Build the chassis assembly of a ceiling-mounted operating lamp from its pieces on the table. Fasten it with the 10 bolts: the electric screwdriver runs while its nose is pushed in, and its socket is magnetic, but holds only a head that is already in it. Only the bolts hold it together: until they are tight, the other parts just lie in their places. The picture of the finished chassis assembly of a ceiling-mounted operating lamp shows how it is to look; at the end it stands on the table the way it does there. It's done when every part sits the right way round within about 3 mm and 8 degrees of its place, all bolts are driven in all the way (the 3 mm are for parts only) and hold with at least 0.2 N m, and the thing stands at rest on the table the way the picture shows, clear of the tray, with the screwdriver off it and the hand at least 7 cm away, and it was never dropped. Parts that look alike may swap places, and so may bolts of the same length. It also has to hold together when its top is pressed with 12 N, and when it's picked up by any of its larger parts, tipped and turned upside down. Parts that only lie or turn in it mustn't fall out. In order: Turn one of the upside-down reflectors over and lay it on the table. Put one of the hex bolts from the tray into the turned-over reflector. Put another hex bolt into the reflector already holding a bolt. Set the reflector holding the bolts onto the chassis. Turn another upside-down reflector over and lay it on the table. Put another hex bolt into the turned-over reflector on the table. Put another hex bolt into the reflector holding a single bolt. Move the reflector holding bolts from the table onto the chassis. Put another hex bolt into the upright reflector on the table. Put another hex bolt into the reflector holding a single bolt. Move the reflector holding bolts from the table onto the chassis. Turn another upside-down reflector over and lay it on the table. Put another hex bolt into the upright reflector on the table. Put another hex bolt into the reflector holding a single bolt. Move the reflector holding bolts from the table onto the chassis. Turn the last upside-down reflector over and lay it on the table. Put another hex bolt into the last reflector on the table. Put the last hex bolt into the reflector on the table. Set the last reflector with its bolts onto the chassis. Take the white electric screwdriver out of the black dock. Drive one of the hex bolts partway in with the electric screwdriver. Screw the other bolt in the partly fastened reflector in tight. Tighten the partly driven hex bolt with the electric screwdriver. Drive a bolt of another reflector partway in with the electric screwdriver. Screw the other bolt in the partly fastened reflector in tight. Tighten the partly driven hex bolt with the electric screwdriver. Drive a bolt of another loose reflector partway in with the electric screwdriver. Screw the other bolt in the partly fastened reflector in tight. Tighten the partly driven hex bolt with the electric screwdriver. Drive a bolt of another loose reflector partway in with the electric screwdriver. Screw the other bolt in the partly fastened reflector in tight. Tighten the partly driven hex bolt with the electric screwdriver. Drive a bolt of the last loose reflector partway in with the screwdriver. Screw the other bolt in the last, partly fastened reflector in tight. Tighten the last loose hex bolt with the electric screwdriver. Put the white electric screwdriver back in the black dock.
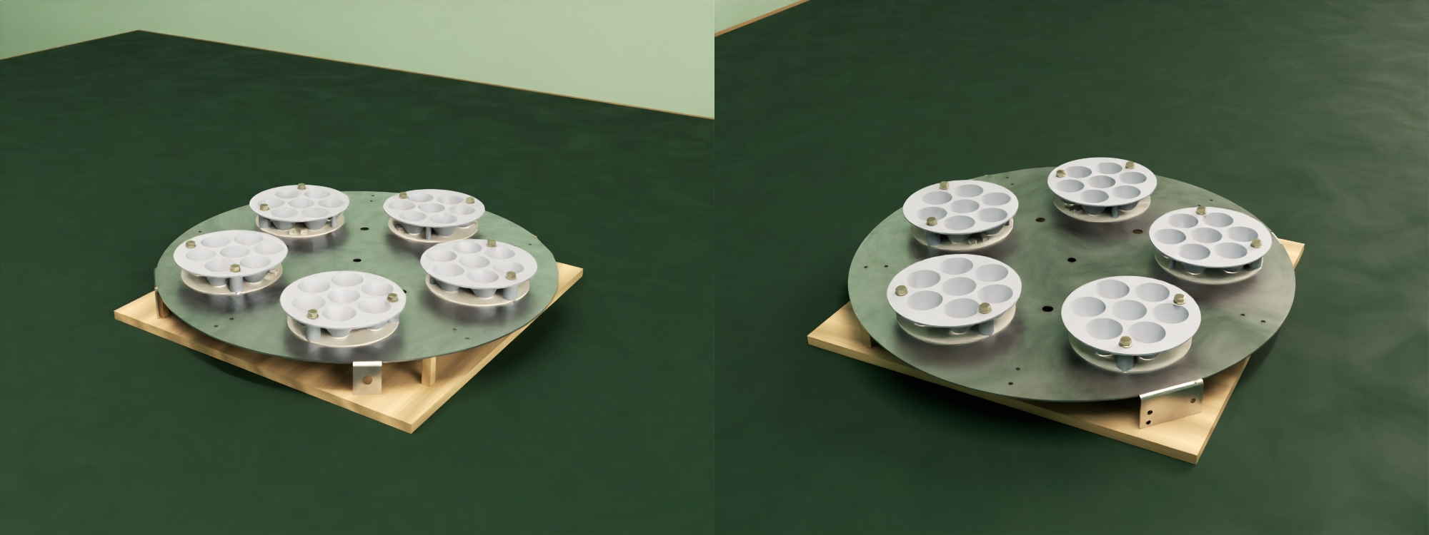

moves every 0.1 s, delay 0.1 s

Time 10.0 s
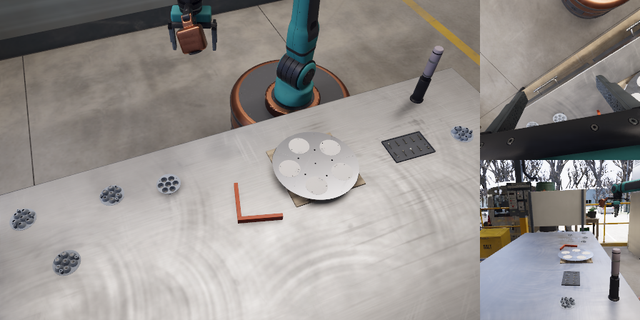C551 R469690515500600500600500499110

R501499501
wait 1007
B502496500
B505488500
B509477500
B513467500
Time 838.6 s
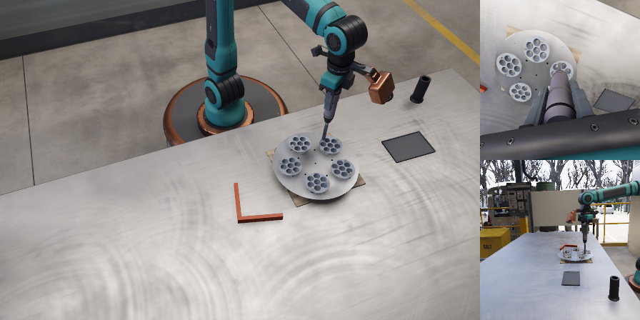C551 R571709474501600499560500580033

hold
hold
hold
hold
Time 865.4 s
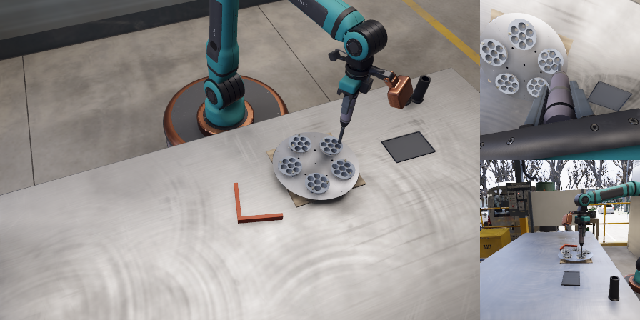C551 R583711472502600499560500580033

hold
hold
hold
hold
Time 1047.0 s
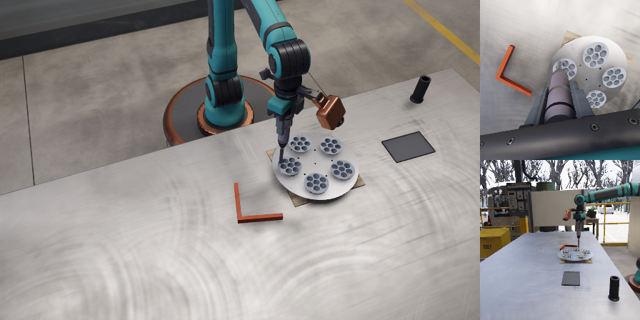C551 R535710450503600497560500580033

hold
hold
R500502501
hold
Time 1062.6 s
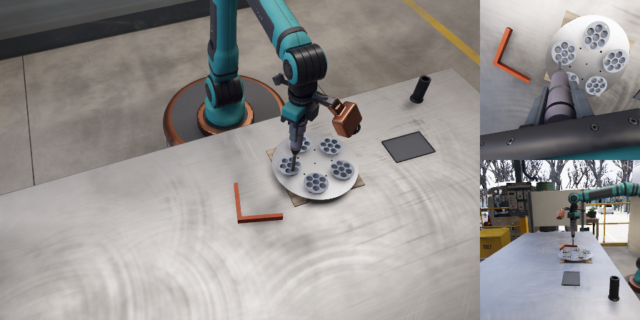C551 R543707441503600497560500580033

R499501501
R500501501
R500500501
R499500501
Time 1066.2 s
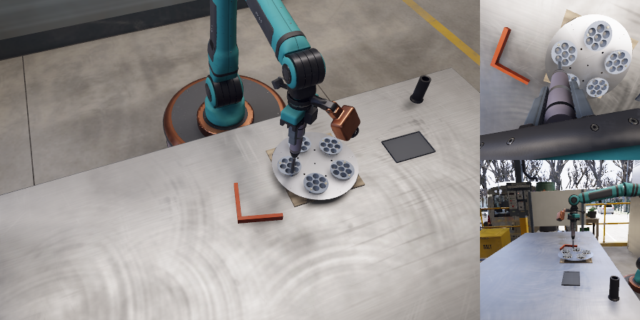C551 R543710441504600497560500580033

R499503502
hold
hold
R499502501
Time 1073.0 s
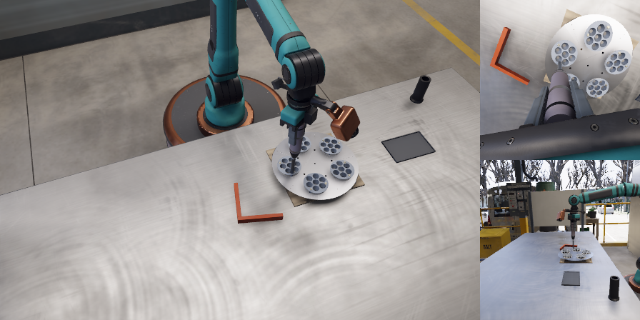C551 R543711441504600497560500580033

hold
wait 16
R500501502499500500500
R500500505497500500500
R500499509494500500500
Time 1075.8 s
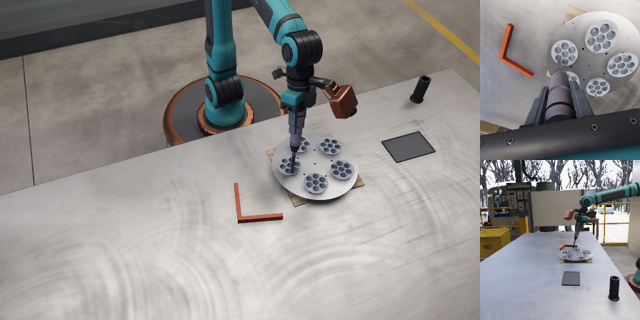C551 R544711451502596471560522577033

R501501515491500501500
R501500514492500501500
R500499514493500500500
R501498513494500500500
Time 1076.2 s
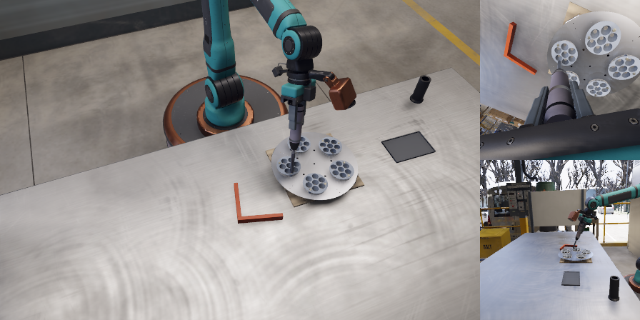C551 R544712455500591459560532573033

R500496510495500500500
R500493507
R499490504500500500500
R500488503503500500500
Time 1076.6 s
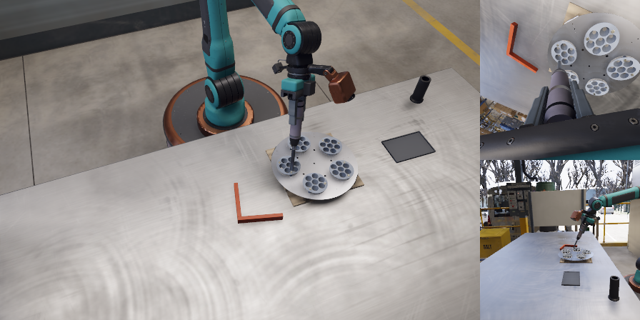C551 R544711459500589455560536572033

R500487504505500499500
R500485507508499499500
R501483511512499499500
R502481514515499499500
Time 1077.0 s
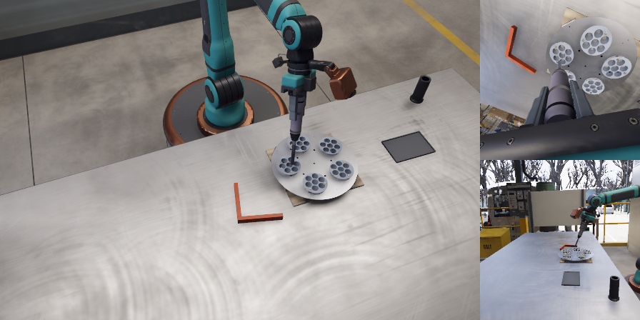C551 R544707461501593464559528575032

R502484515518500499500
R501487515519500499500
R501492513518500499500
R501496511515501499500
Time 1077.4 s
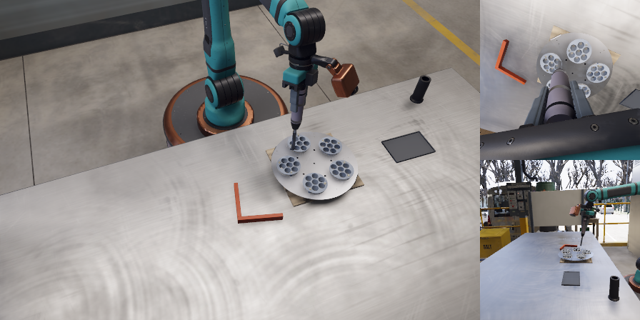C551 R545703465502599485559510580033

R501501509511501499500
R500506507508501499500
R499506504
R499504503
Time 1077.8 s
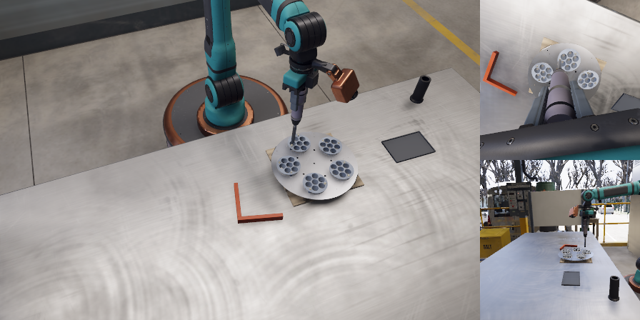C551 R545704468503600496560501580033

R499501501
R499500501
hold
hold
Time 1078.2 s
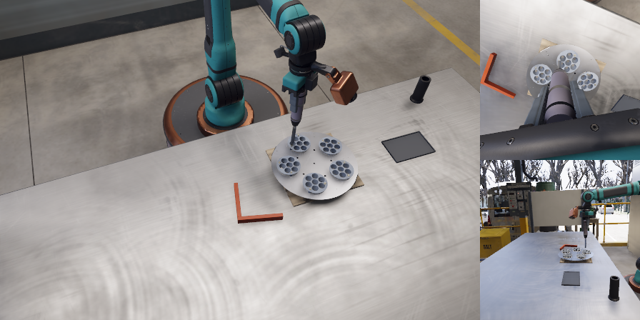C551 R545706468503600497560500580033

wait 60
R499499501
R499501501
R499502501
R499502501
R499502501
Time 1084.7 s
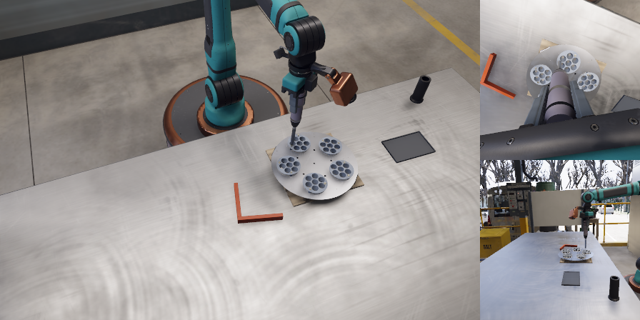C551 R545707468503600497560500580033

R499501501
R499500501
R499500501
R499500501
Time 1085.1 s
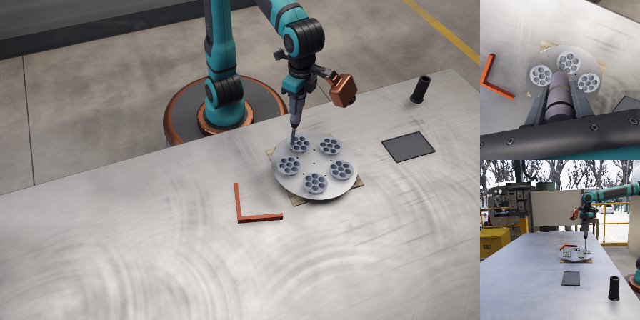C551 R545708468503600497560500580033

hold
hold
hold
hold
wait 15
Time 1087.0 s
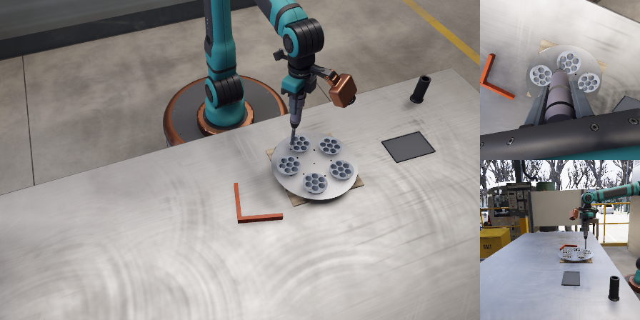C551 R545708468504600497560500580033

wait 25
R499501501
hold
R499502501
hold
hold
R500501501
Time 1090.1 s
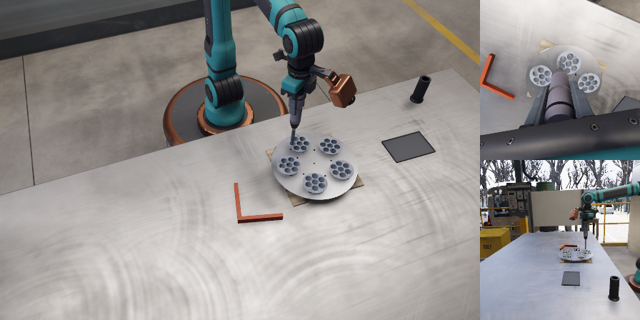C551 R545708468504600497560500580033

hold
R500502501
hold
R499501501
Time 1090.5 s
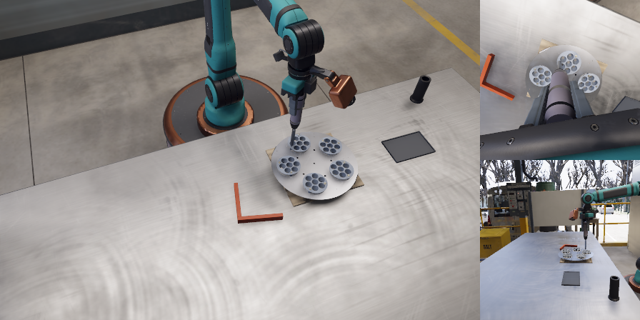C551 R545709468504600497560500580033

R499501501
hold
R499502501
hold
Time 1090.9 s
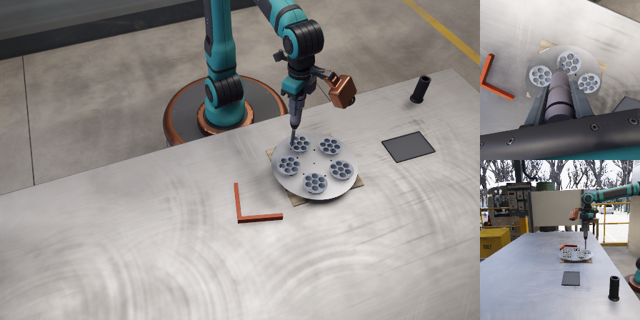C551 R545709468504600497560500580033

R499502500
hold
hold
R499502501
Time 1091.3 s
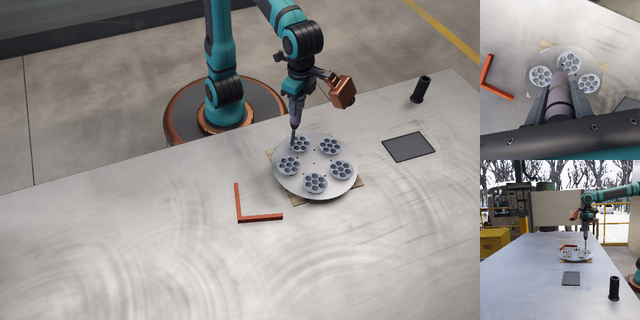C551 R545709468504600497560500580033

hold
hold
hold
hold
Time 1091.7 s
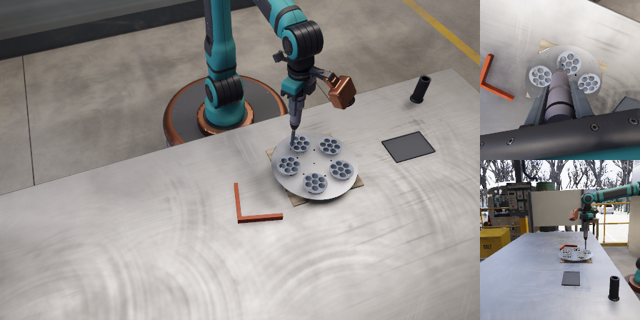C551 R545709468504600497560500580033

hold
hold
hold
hold
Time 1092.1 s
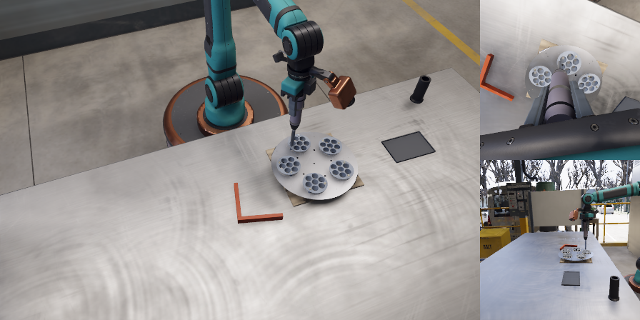C551 R545709468504600497560500580033

hold
hold
hold
hold
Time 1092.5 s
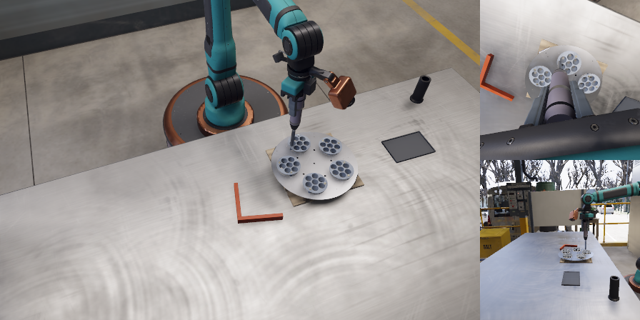C551 R545709468504600497560500580033

hold
hold
hold
hold
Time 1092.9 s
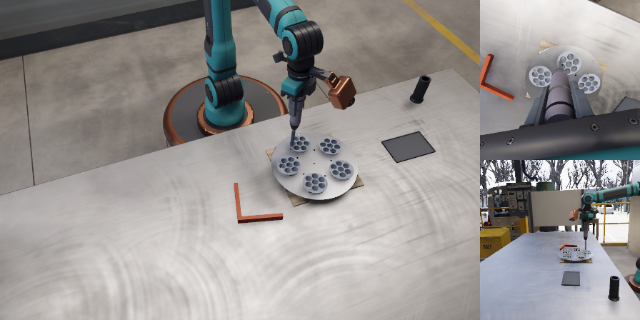C551 R545709468504600497560500580033

hold
hold
hold
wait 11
R500500502
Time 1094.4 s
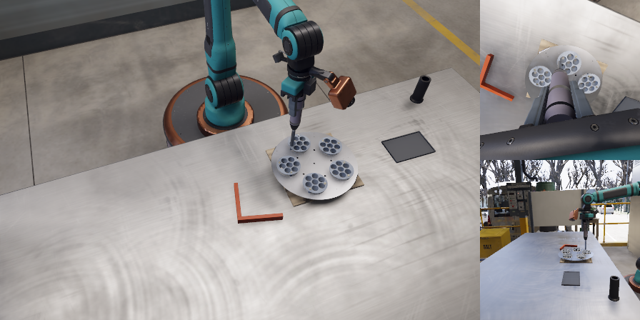C551 R545709468504600497560500580033

R501500504497500502500
R503500508495500503500
R505500511492500504500
R506501513491500505500
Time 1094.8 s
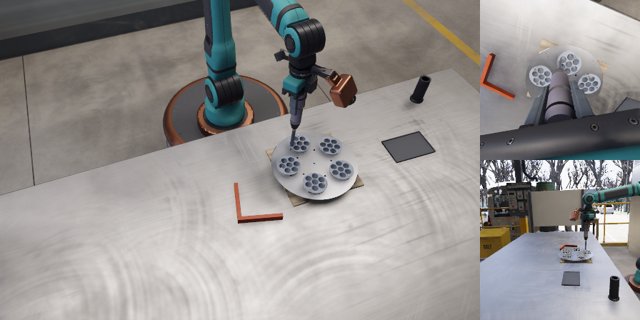C551 R546709470501600492560506580033

R507502514490500506500
R507502514490500506500
R507503514490500505500
R507503513491500505500
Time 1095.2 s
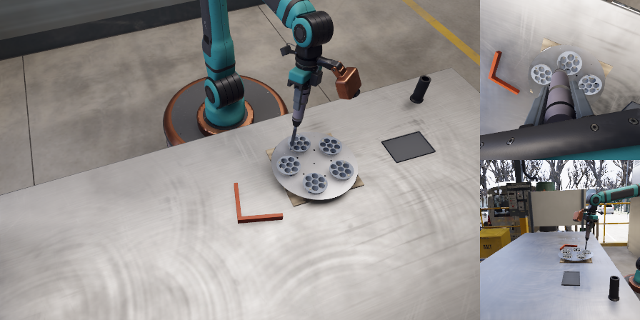C551 R549710474494598480559520578033

R507503513491500505500
R507503513490500505500
R507503514490500505500
R507504514491500505500
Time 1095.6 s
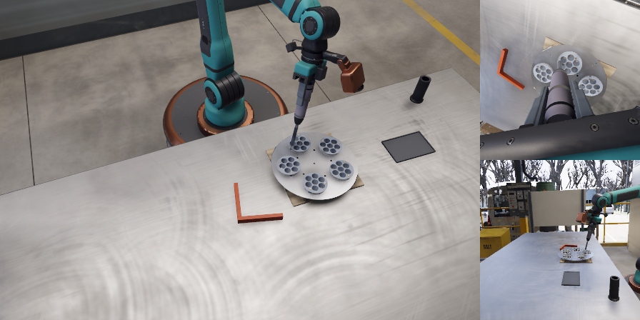C551 R551711479488594468558533575033

R507503513491500505500
R506501511493500504500
R505498509496500502500
R503494506
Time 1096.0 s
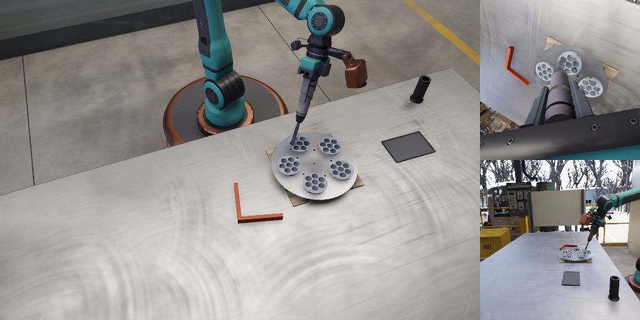C551 R553712483483590460556543571033

R501491504500500500500
R500488503502500499500
R499487501504500497500
R498486499507500496500
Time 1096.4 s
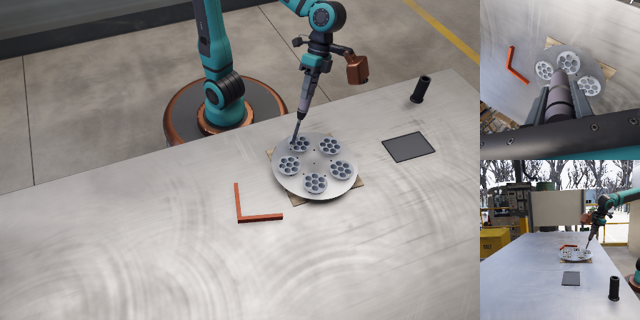C551 R554709483484591462556540572033

R497484496510500494500
R497483495513499492500
R496484494515500491500
R495487494516500490500
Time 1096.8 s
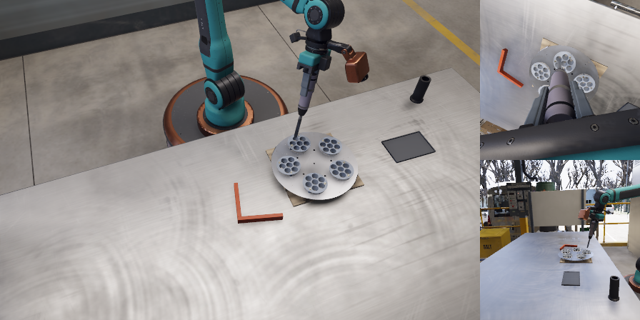C551 R553704482492597476558524578033

R494491494515500491500
R495495495513500492500
R496501496510500495500
R497506498507500496500
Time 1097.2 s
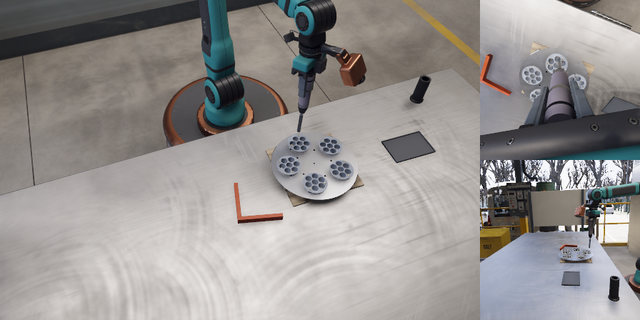C551 R551703479502600493560504580033

R498507499
R498504500
R499501501
R499500501
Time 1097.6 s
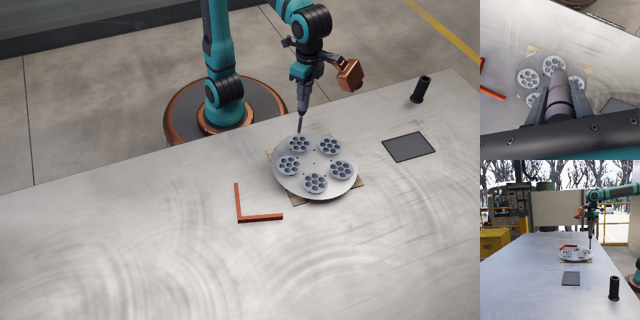C551 R551705479504600496560501580033

hold
hold
R500498501
hold
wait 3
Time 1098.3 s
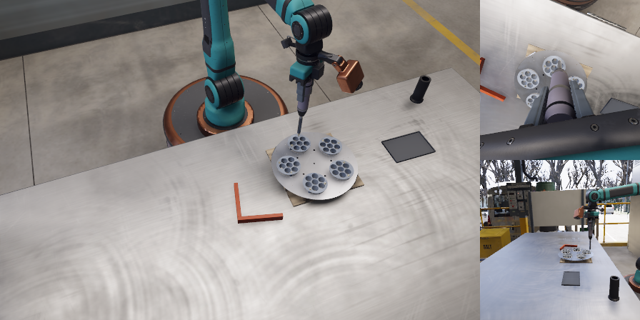C551 R551706479504600496560501580033

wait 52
R499499501
R500500502
R500501503
R500501502
R499501502
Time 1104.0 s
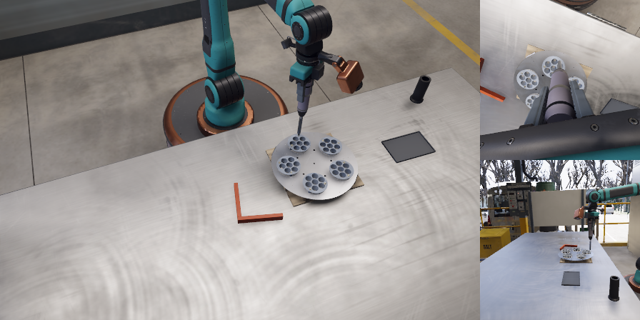C551 R551707479504600496560501580033

R499501501
R499501501
hold
R499500501
